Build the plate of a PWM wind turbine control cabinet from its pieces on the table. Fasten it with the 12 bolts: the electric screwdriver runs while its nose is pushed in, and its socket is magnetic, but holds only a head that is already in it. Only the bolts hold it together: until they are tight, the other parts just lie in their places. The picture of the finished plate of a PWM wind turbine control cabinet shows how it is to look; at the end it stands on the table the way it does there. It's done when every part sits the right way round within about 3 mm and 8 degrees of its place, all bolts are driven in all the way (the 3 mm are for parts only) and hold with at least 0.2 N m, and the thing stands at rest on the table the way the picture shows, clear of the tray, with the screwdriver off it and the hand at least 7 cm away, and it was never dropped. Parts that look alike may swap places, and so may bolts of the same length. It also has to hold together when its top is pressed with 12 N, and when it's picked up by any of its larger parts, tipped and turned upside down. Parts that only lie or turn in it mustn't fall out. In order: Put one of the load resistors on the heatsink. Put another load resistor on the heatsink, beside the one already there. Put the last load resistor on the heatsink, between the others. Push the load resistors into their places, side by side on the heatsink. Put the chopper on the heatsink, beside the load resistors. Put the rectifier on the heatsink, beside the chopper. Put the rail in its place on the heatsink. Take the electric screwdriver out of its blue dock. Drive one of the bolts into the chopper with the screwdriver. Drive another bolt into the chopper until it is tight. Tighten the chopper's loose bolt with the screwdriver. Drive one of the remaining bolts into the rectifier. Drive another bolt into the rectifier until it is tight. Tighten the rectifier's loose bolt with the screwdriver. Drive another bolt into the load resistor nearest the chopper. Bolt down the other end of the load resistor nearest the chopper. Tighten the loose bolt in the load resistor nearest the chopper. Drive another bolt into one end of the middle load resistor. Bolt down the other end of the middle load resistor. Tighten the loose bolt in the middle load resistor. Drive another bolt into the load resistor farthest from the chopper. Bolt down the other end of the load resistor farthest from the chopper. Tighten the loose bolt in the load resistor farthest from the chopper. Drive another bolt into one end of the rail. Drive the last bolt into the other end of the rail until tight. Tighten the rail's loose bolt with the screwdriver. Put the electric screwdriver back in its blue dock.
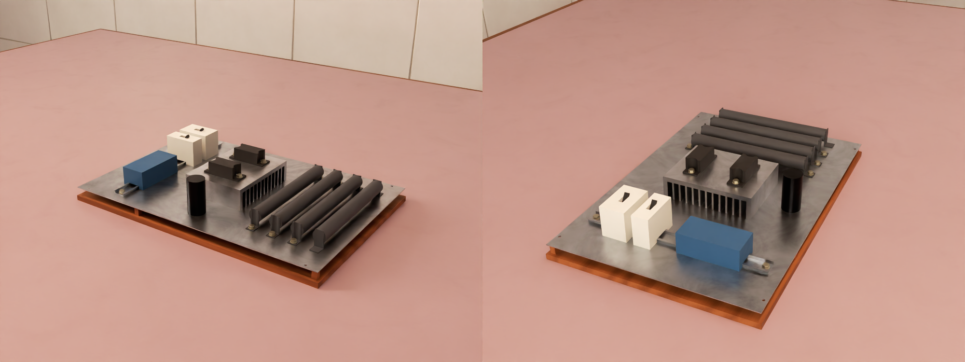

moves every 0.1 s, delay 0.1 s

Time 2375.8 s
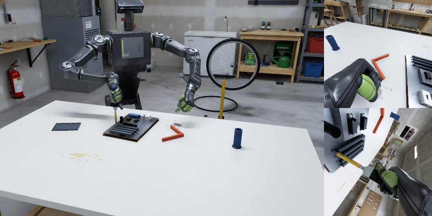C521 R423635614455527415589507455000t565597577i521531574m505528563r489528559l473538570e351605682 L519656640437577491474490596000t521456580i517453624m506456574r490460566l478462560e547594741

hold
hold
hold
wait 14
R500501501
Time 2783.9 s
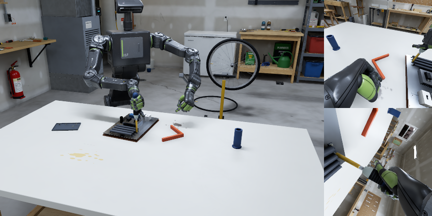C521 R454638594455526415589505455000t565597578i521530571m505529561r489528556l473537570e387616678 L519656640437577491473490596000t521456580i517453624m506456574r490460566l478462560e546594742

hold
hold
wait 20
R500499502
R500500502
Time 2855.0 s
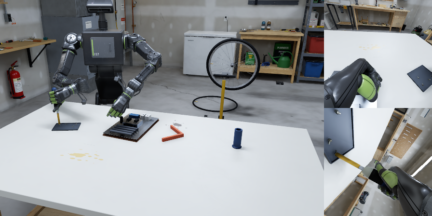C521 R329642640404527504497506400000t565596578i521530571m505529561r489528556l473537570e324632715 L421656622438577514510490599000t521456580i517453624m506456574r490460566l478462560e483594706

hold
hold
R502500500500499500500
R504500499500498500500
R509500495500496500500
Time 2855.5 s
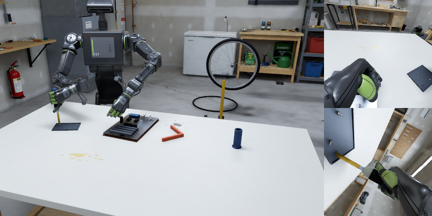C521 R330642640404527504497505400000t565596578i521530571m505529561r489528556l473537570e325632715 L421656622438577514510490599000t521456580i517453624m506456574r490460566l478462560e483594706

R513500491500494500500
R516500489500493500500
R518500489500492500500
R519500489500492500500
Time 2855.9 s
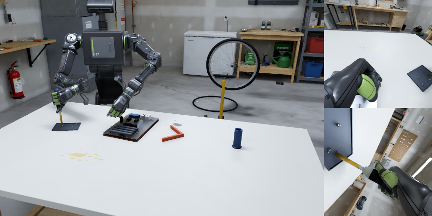C521 R335642636404527497505506400000t565596578i521530571m505529561r489528556l473537570e327632714 L421656622438577514510490599000t521456580i517453624m506456574r490460566l478462560e483594706

R519500489499492500500
R518500489499492500500
R518500489500492500500
R518500489500492500500
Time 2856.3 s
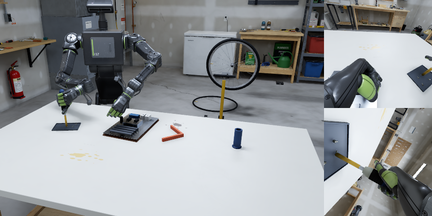C521 R343642630405527485517505402000t565596578i521530571m505529561r489528556l473537570e331630712 L421656622438577514510490599000t521456580i517453624m506456574r490460566l478462560e483594706

R518500489500491499500
R518500489500491499500
R518500489499492500500
R515500491499494500500
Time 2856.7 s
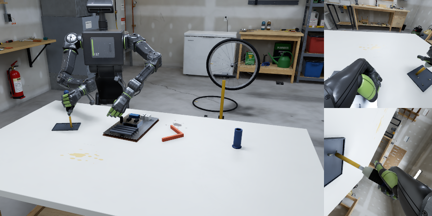C521 R351642624407527474529506404000t565596578i521530571m505529561r489528556l473537570e334629711 L421656622438577514510490599000t521456580i517453624m506456574r490460566l478462560e483594706

R512500493500495500500
R507500496500496500500
R504500498
hold
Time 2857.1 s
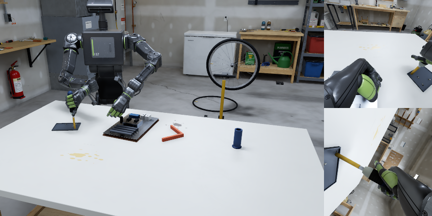C521 R357642621410527467536506407000t565596578i521530571m505529561r489528556l473537570e337628710 L421656622438577514510490599000t521456580i517453624m506456574r490460566l478462560e483594706

hold
hold
hold
hold
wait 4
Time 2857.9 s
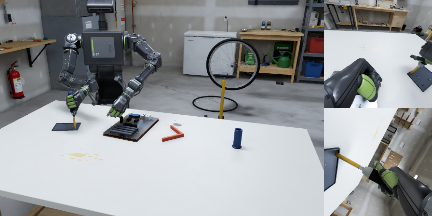C521 R357642620410527466537506407000t565596578i521530571m505529561r489528556l473537570e337628709 L421656622438577514510490599000t521456580i517453624m506456574r490460566l478462560e483594706

hold
hold
hold
hold
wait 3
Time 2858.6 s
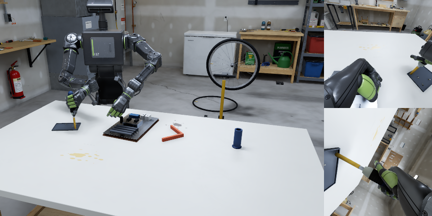C521 R357642620410527466537506407000t565596578i521530571m505529561r489528556l473537570e337628709 L421656622438577514510490599000t521456580i517453624m506456574r490460566l478462560e483594706

hold
hold
hold
hold
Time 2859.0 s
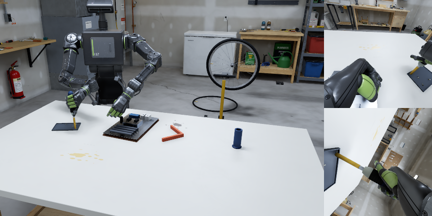C521 R357642620410527466537506407000t565596578i521530571m505529561r489528556l473537570e337628709 L421656622438577514510490599000t521456580i517453624m506456574r490460566l478462560e483594706

hold
hold
hold
hold
hold
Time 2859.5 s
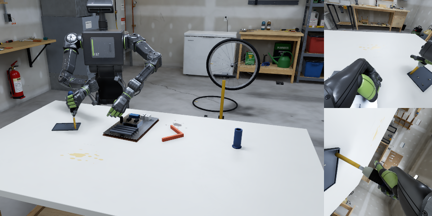C521 R357642620410527466537505407000t565596578i521530571m505529561r489528556l473537570e337628709 L421656622438577514510490599000t521456580i517453624m506456574r490460566l478462560e483594706

hold
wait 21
R499500501
R500499501499499500500
R502498500499498500500
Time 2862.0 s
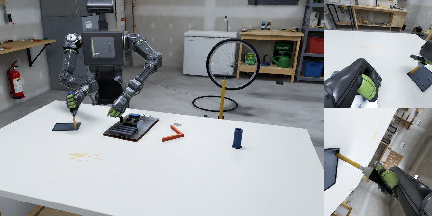C521 R358642620410527466537505407000t565596578i521530571m505529561r489528556l473537570e337628709 L421656622438577514510490599000t521456580i517453624m506456574r490460566l478462560e483594706

R502497499
R501497498500499500500
hold
R499497500
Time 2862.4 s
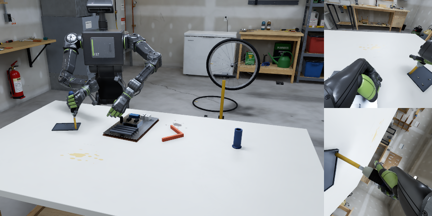C521 R359642619411527464539506408000t565596578i521530571m505529561r489528556l473537570e337628709 L421656622438577515510489599000t521456580i517453624m506456574r490460566l478462560e483594706

R499497500
hold
hold
hold
R499497501
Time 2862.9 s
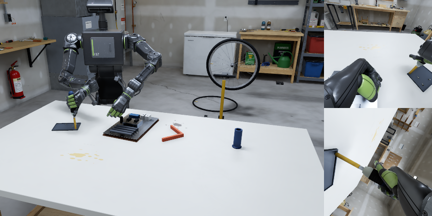C521 R359642619411527464539505408000t565596578i521530571m505529561r489528556l473537570e337627709 L421656622438577514510490599000t521456580i517453624m506456574r490460566l478462560e483594706

hold
R498496502
R499495502
R499494502
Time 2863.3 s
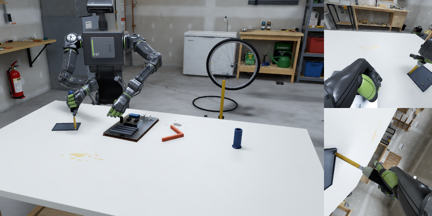C521 R358641619411527464539505408000t565596578i521530571m505529561r489528556l473537570e337627709 L421656622438577514510490599000t521456580i517453624m506456574r490460566l478462560e483594706

R499492501
R499491501
R499491501
R499494501
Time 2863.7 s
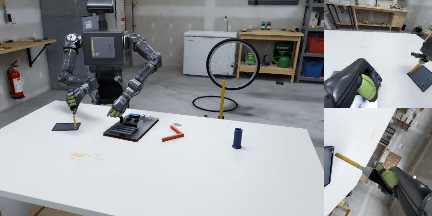C521 R358639619411527464539505408000t565596578i521530571m505529561r489528556l473537570e336627709 L421656622438577514510490599000t521456580i517453624m506456574r490460566l478462560e483594706

hold
hold
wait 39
R496499503499500497500
R491500505497499493500
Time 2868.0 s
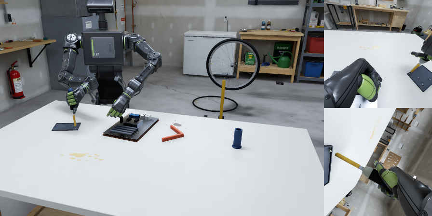C521 R358638619411527464539505408000t565596578i521530571m505529561r489528556l473537570e336627708 L421656622438577514510490599000t521456580i517453624m506456574r490460566l478462560e483594706

R485503506496498489500
R482505507494498486500e475508511
R480507508493498484500
R479508509493497483500
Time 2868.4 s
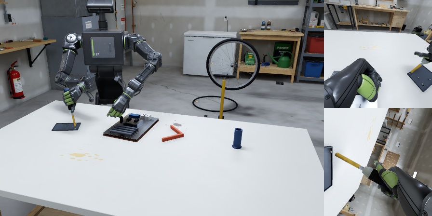C521 R353640621416537460541494409000t565596578i521530571m505529561r489528556l473537570e328630712 L421656622438577515510490599000t521456580i517453624m506456574r490460566l478462560e483594706

R479511509493497482500
R479512508493498483500
R480513507493498483500
R481514506493497483500
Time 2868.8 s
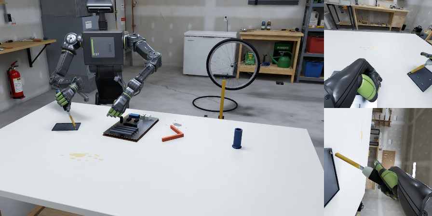C521 R345646624430552452540474412000t565596578i521530571m505529561r489528556l473537570e316635721 L421656622438577514510490599000t521456580i517453624m506456574r490460566l478462560e483594706

R482516506493497483500
R483517506493497483500
R485518505492497483500
R486519503492497483500e487504519
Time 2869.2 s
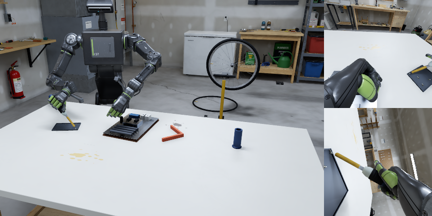C521 R338654625447563443535455418000t565596578i521530571m505529561r489528556l473537570e306638732 L421656622438577514510490599000t521456580i517453624m506456574r490460566l478462560e483594706

R488519502493497484500
R490518502494498485500
R493516503495498487500
R494513502496498489500
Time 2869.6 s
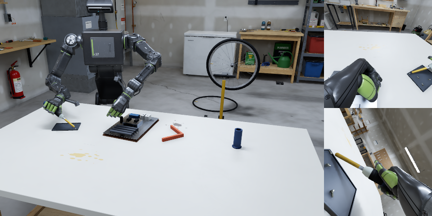C521 R333663625465567435525440424000t565596578i521530571m505529561r489528556l473537570e302641740 L421656622438577514510490599000t521456580i517453624m506456574r490460566l478462560e483594706

R496507502497499493500
hold
R500499501
hold
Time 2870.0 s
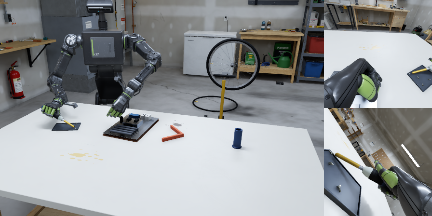C521 R332668626474568431520434428000t565596578i521530571m505529561r489528556l473537570e303642744 L421656622438577514510490599000t521456580i517453624m506456574r490460566l478462560e483594706

hold
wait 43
R501499501
R503500502
R504502502500501499500
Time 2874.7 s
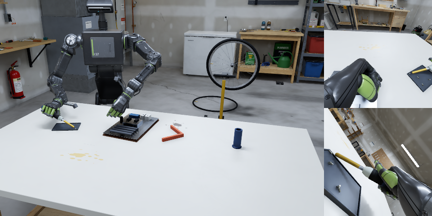C521 R332668626473567431520434428000t565596578i521530571m505529561r489528556l473537570e303642743 L421656622438577514510490599000t521456580i517453624m506456574r490460566l478462560e483594706

R504503501
R503503499
R502502499
R501502499
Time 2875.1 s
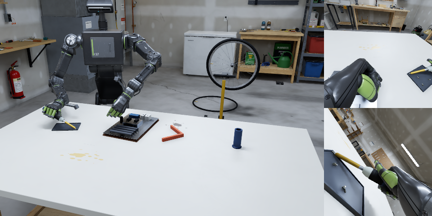C521 R333670625473567431519434428000t565596578i521530571m505529561r489528556l473537570e306643743 L421656622438577514510490599000t521456580i517453624m506456574r490460566l478462560e483594706

R500500499
R500499499
hold
R501499500
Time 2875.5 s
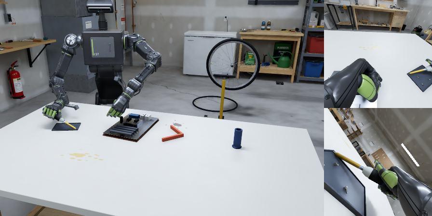C521 R334670625474568431519434428000t565596578i521530571m505529561r489528556l473537570e306644743 L421656622438577514510490599000t521456580i517453624m506456574r490460566l478462560e483594706

hold
hold
hold
hold
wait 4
